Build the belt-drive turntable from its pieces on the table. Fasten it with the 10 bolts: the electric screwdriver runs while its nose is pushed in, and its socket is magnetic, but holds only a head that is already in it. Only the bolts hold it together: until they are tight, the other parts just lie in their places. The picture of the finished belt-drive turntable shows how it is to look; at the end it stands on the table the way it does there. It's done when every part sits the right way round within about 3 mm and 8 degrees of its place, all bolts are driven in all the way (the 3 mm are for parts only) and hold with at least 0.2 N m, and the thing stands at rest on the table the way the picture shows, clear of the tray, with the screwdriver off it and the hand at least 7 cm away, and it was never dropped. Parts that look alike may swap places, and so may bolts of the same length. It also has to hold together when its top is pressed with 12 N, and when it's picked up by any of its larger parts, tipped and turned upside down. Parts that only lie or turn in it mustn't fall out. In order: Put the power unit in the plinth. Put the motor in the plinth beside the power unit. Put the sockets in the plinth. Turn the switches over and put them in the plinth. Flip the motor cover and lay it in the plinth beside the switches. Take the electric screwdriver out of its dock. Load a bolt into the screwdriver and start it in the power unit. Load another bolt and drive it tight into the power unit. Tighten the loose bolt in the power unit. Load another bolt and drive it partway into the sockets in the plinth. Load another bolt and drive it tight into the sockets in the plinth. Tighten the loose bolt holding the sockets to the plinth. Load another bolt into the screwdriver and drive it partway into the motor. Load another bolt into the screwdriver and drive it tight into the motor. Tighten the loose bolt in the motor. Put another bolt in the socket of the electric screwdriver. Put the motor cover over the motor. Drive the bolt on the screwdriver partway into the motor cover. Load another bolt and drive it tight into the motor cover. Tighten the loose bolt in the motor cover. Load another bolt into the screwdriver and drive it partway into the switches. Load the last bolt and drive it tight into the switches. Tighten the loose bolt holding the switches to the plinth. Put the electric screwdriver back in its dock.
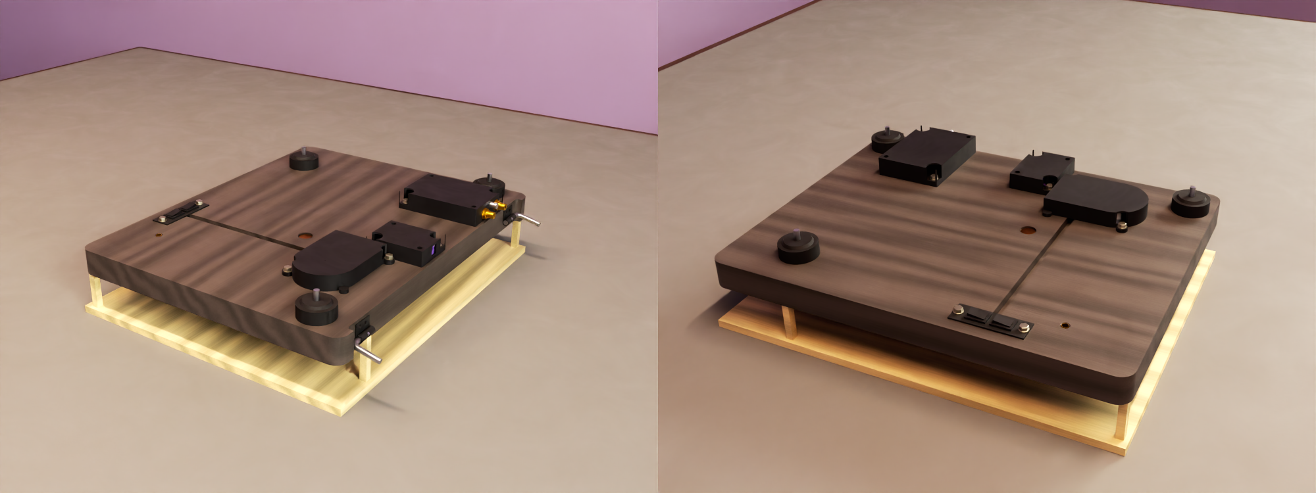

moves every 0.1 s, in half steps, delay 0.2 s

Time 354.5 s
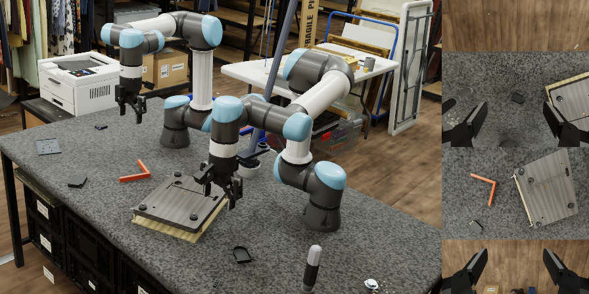C526 R434671635499600499572500431085 L513686536501600500428501569086

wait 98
R499500502 L503500500
R496504510500506500500 L510504501500496500500
R492510525500512500500 L521510503500492500500
R484516542500520500500 L538516502500486500500
R477522557500530500500 L555524503500480500496
R472532571500538500500 L571530504500474500500
R470536583500544500497 L583536506500470500500
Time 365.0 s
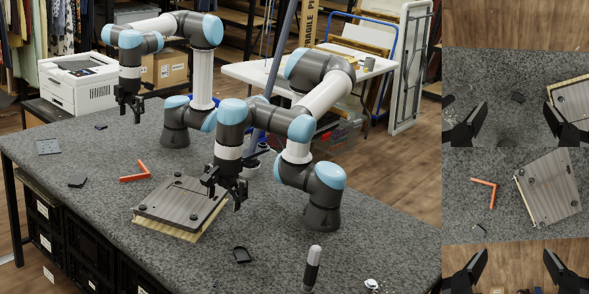C526 R432674641499600499566500425085 L518688537501600500423500564086

R470536588500546500500 L587536507500470500500
R468538591502548501500 L591538508498468499495
R465538589502548501500 L593538507498468499500
R463536587502548501497 L593538507498468499500
R466534587502546501500 L591538505500468497500
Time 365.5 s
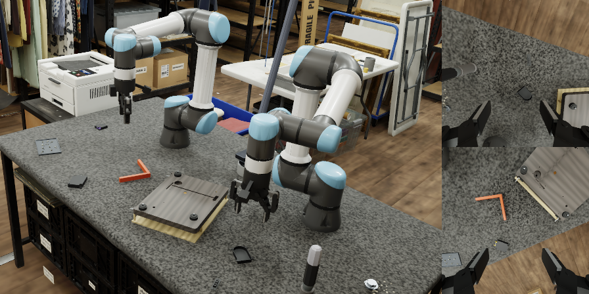C526 R423684663500600499530499405082 L540697538500600500409500541076

R467534589502546501500 L590538507500468497496
R465536589502548501500 L590538507498468499500
R466536587502548501500 L587536507498468499500
R466536590502548501500 L588536508501468498500
R466538593502548501497 L590536507501468498496
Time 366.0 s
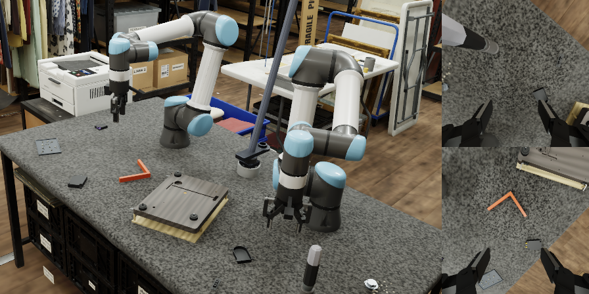C526 R414694688500600499485498401079 L565708540500600500401500511073

R466540593502548501500 L590536507500468497500
R465538592503546503500 L590534507500470497500
R465536592504546501500 L591536508500468497500
R465534592503548500497 L591536508498468499495
R465536592502548501500 L591538508500468497500
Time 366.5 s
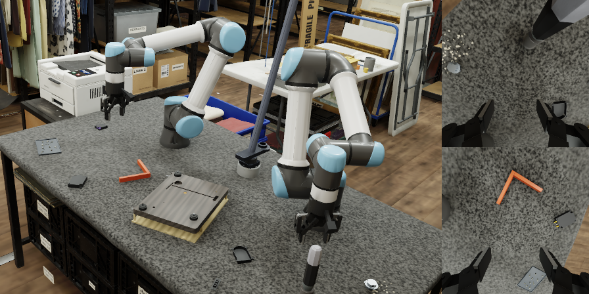C526 R404705713499600499442498418076 L590719543500600501402500480069

R463538590502546501500 L591538508500468497500
R462538592502548501500 L590538504500468497500
R462540595503548500500 L589536501500468497496
R465540592504548501500 L589536501500470497500
R467538589504546501497 L585534503500472497500
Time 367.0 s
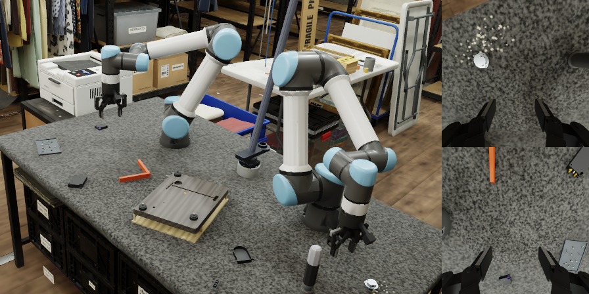C526 R395715738499600499412499452073 L615729545499600500413500451064

R468536591502548501507 L578532505501474498500
R466536593502548501500 L563526504500478497500
R465536592503546500500 L543518503500484497500
R462538592503548500497 L527510502500490497503
R462538592503548503507 L513504501500496497503
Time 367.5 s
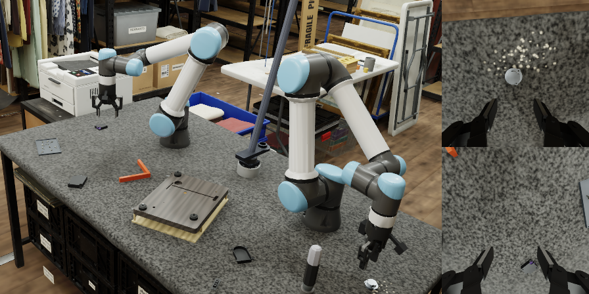C526 R386726763499600499400499496070 L636738546499600501428500431060

R465538592503546503500 L504502498498500499503
R465536592503546500500 L501500498500500500495
R464534586503544500500
R469530574502538501500
R476526561502532501503 L500500500500500500505
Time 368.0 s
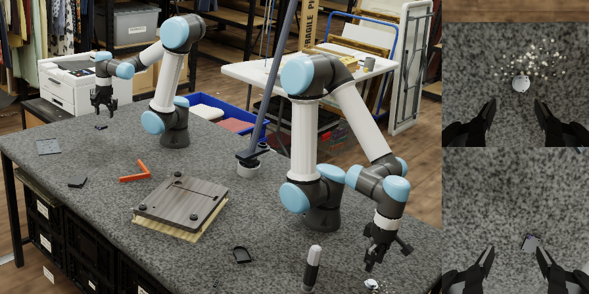C526 R376736788500600500409500540067 L640740547500600501431500427063

R483516544503522503500
R488512529503514503495
hold
R497502503
hold
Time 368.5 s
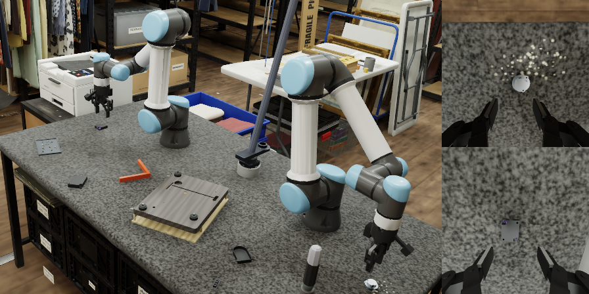C526 R371742802499600500422499563070 L640740547500600501431500427058

hold
hold
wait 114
R500500500500500500493
R500504494500502500500
R500512484500504500485
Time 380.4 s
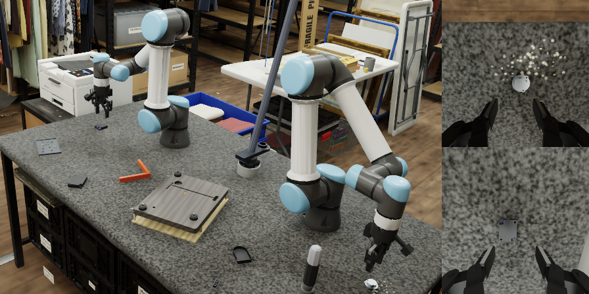C526 R370743803499600501423498564065 L640740547500600501431500427058

R501522477500504500500
R500534473500504500500
R500540479
R501536490500502500500
R500528497
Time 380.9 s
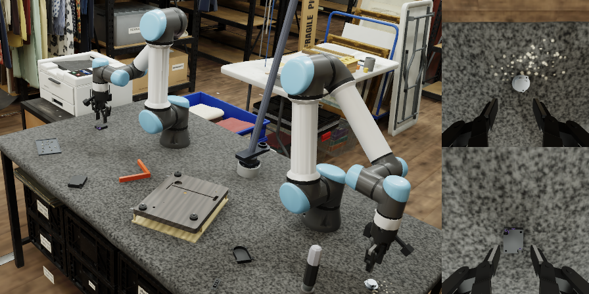C526 R371749798499600501425499566050 L640740547500600501431500427058

R500518500
R500510500
hold
hold
R500498500500500500460
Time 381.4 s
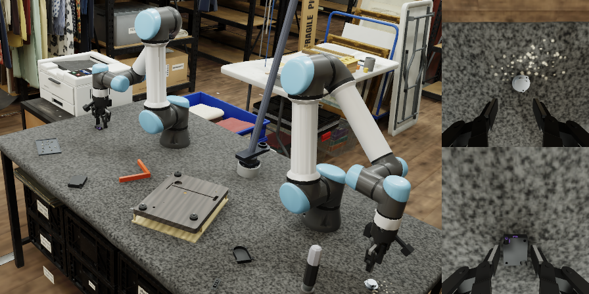C526 R371754797499600501425499566050 L640740547500600501431500427058

R500500500500500500460
R500500500500500500461
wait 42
R500496500
R500492500
R500484500
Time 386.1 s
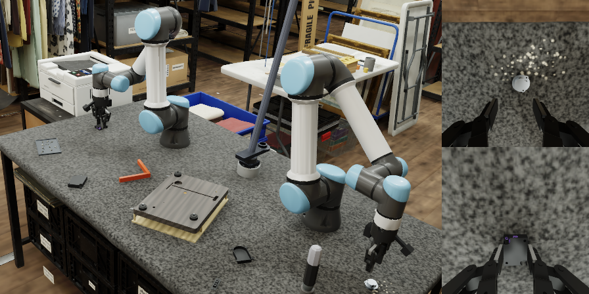C526 R370754797499600501425499566037 L640740547500600501431500427058

R503478497500498500500
R507474492500492500500
R512472484498484499500
R517466472498472499500
R523462459500458500500
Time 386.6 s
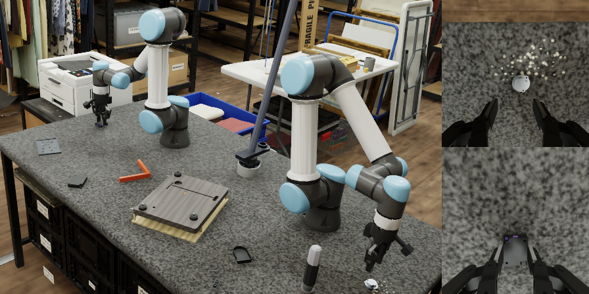C526 R371749796499600501423498564037 L640740547500600501431500427058

R533462447501446498500
R539466438500438497500
R539468431498432499500
R539472428498430499500
R539474428498430499500
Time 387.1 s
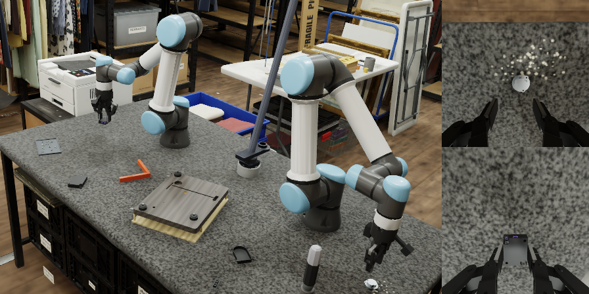C526 R379740784499600502403498526037 L640740547500600501431500427058

R542476428498432499500
R543478426498430499500
R543480426498430499500
R543484426498432499500
R545484425498430499500
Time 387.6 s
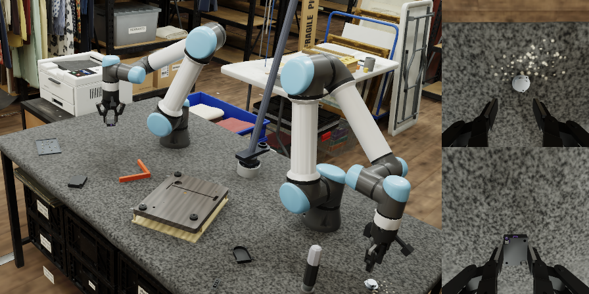C526 R389733766498600501406499467037 L640740547500600501431500427058

R545486425500430497500
R543486426498430496500
R543486426497430497500
R545488425498430499500
R543488424498430499500
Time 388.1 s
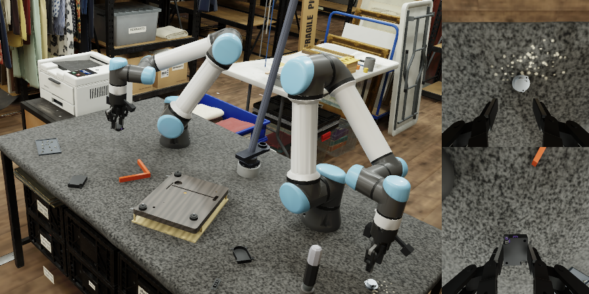C526 R402729744498600501452500412037 L640740547500600501431500427058

R543488424498430499500
R545488422498430499500
R547490422497430497500
R547492422497430497500
R546494423498430499500
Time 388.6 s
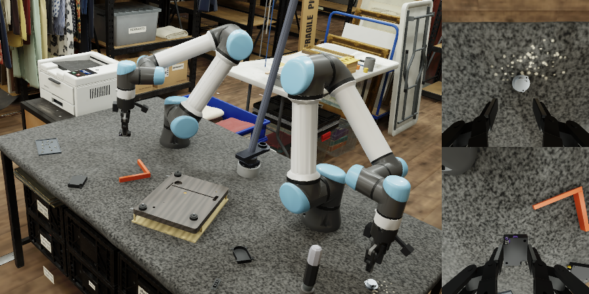C526 R415725723498600501517501401037 L640740547500600501431501427058

R546496423498430499500
R546498423497432497500
R546498421497430497500
R546502421498430499500
R545502422497430500500
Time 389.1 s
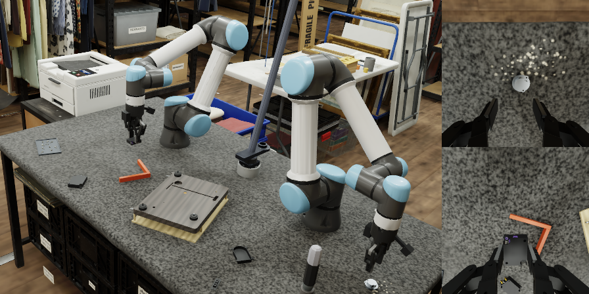C526 R428723702499600500574501433037 L640740547500600501431501427058

R543502424497430497500
R543502424497430497500
R543502424498432499500
R545504425498432499500
R546508423498430499500
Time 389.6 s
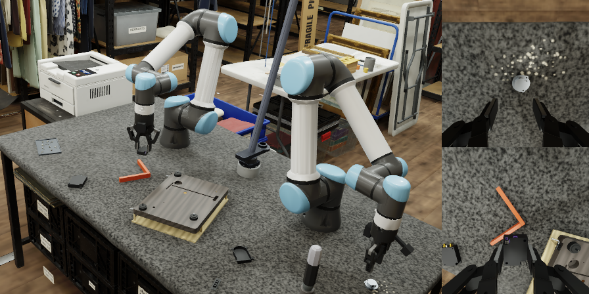C526 R440724681499600500600501495037 L640740547500600501431501427058

R547514422498430499500
R546518423497432497500
R543520424497430497500
R541522427498432499500
R537528434498440499500
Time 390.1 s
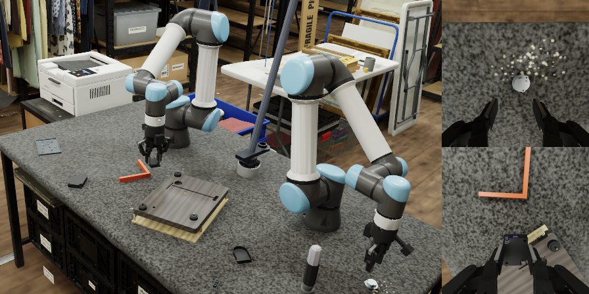C526 R453726661499600500582501557037 L640740547500600501431501427058

R532530446497452497500
R524530460496464499500
R514530475497478500500
R506526487500488500500
R501520496
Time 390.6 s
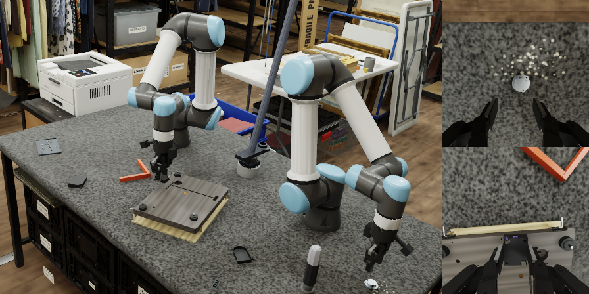C526 R463733645500600499543501590037 L640740547500600501431500427058

R498514499
R500508500
R500504500
hold
hold
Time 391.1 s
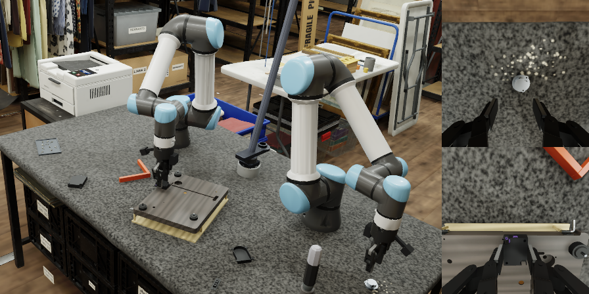C526 R464737644500600499538501593037 L640740547500600501431500427058

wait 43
R501500498
R501500496
R502502494
R504502493
R505504491
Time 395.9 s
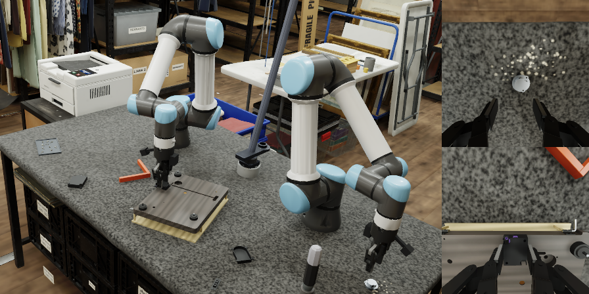C526 R464738643500600499538501592037 L640740547500600501431500427058

R504504490
R504506493
R502506494
R500506497
R500506500
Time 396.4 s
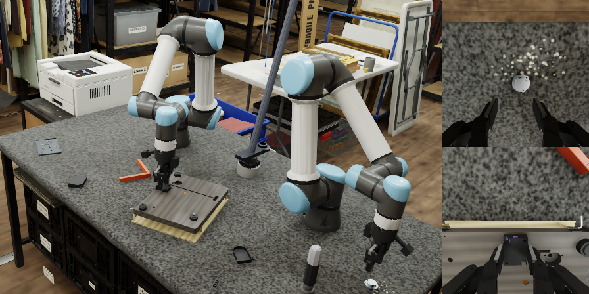C526 R465739641500600499538501593037 L640740547500600501431500427058

hold
R500500500
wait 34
R500500500500500500514
R500500500500500500507
hold
hold
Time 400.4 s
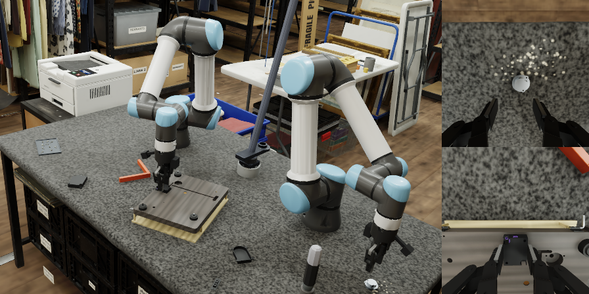C526 R465739641500600499538501592047 L640740547500600501431500427058

hold
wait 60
L501506496500500500493
L502514489500498500500
L500526482500496500490
L500536479
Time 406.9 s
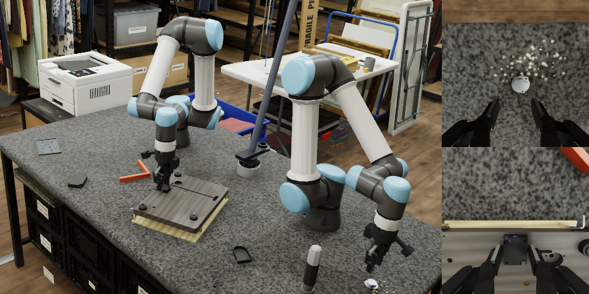C526 R465739641500600499538501592044 L640741546500600501431500427050

L499538483500498500500
L498536493
L498530499
L500520500
L501510498
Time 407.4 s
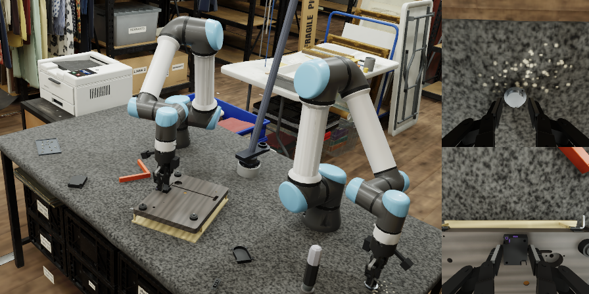C526 R465739641500600499538501592044 L640750542500600501433501426043

hold
hold
L500498500500500500460
L500500500500500500460
L500500500500500500460
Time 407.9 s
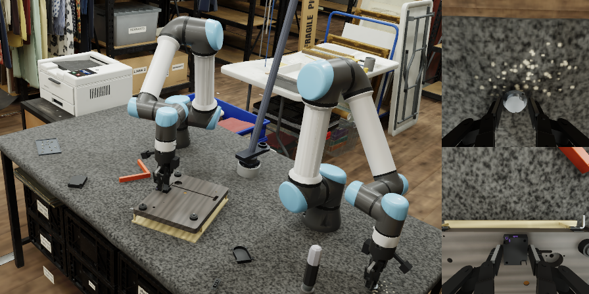C526 R465739641500600499538501592044 L640752542500600501433501426043

hold
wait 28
R499496502 L500498500
R499492502 L501494498
R500486500 L501486498
R500480500 L500480500
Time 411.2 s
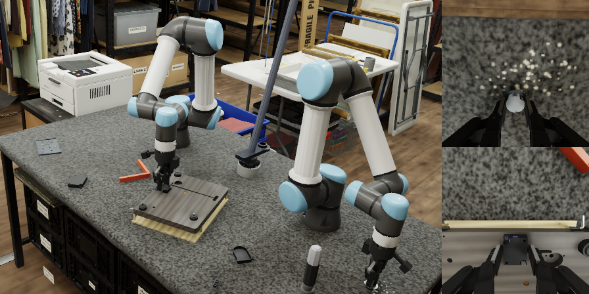C526 R465739641500600499538501592044 L640752542500600501433501426029

R494474500500502500500 L493472502
R486474504500506500503 L481466507500502500500
R471480509500514500500 L465464512500506500500
R456488514500520500504 L452466519500508500500
R434496517500528500500 L435464528500510500500
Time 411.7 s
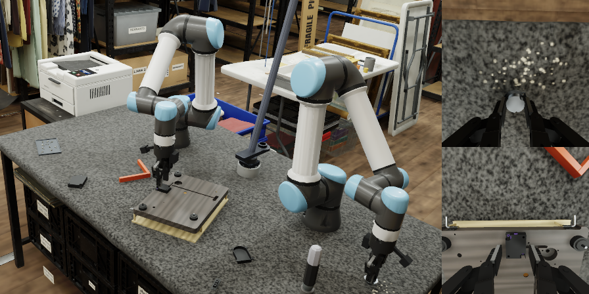C526 R464734641500600499539501592045 L639747542500600501433500426029

R419506519500534500504 L420464534502512501500
R412512521500536500500 L413468538502514501500
R411512523500538500504 L413470541502514501500
R408514523502540501500 L412470540502514501500
R406514522500540503504 L409472540502514501500
